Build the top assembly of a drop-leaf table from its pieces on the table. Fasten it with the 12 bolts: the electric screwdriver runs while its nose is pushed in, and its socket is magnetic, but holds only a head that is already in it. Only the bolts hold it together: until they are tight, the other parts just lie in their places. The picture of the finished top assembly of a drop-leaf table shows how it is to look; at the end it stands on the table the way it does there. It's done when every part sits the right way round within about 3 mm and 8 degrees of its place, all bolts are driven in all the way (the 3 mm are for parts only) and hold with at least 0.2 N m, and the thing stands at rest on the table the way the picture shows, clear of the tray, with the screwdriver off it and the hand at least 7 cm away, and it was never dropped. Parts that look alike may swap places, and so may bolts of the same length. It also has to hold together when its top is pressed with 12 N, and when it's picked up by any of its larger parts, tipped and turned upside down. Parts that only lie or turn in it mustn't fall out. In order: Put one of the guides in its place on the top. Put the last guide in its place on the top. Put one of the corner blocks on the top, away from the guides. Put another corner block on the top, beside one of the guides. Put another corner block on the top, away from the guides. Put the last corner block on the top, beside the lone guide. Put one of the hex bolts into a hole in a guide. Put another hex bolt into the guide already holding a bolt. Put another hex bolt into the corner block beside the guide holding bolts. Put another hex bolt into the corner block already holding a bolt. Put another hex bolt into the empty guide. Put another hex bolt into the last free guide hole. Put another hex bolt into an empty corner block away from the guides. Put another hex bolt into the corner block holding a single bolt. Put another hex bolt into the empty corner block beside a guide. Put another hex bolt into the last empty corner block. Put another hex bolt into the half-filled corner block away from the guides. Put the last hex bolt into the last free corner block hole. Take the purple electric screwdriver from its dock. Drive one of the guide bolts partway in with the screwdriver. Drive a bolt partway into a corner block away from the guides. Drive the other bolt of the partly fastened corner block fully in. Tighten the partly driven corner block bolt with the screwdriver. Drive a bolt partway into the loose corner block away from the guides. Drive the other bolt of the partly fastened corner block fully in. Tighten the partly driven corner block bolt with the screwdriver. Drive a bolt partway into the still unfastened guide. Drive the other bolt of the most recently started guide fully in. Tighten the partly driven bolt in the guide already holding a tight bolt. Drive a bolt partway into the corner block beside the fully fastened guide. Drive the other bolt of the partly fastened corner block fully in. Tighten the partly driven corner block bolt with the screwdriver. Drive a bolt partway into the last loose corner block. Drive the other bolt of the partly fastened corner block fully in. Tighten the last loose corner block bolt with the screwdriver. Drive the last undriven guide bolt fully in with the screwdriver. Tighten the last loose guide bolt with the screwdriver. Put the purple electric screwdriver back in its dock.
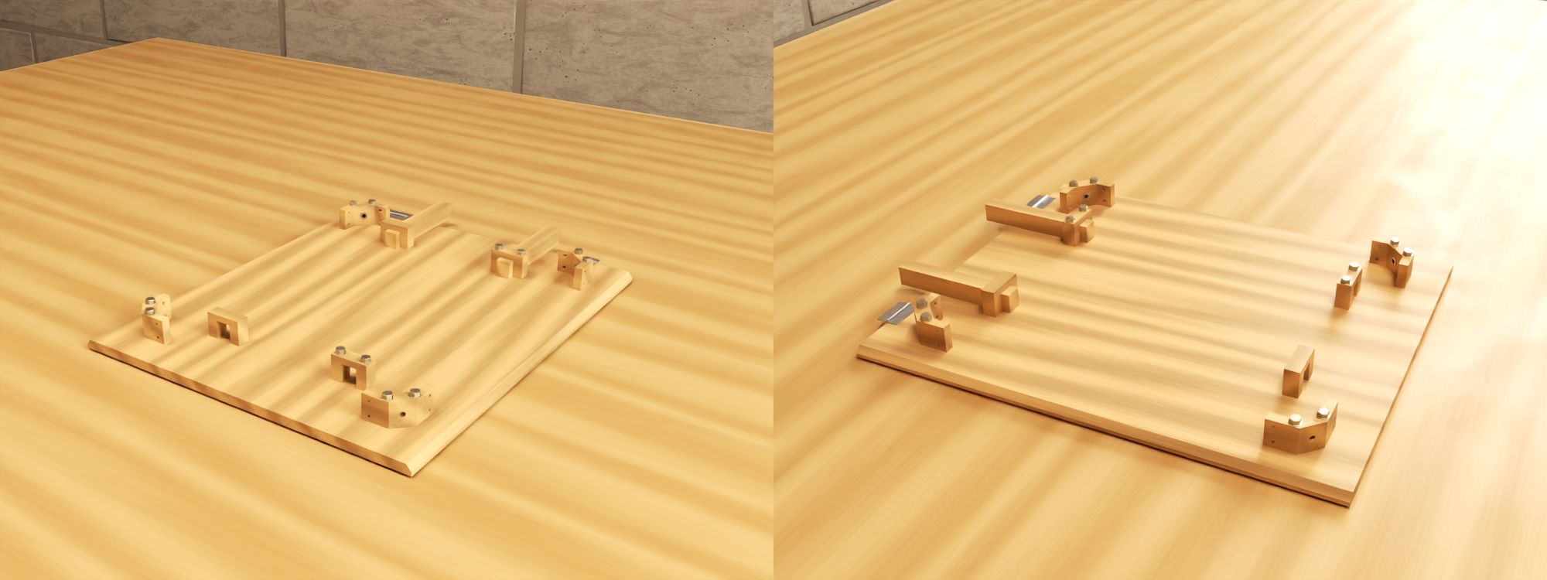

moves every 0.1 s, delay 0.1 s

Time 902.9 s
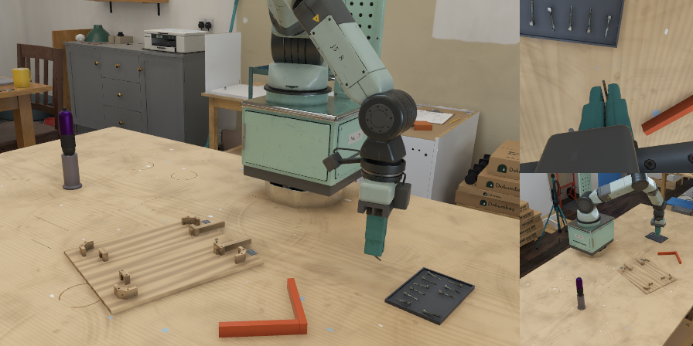C519 R552603446504600497459499409006e508485486

R537508484491501480500
R534510485492501481500
R531514486493500483500
R528519488493500485500
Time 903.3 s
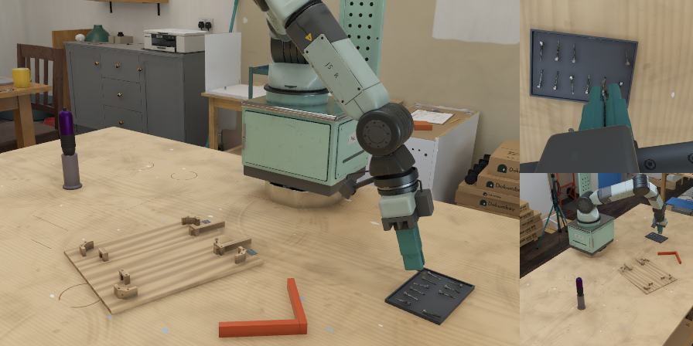C519 R568606439530594485458500409006e504492484

R521524492495501490500
R512526496497501495500
R504522499499500498500
R501514500
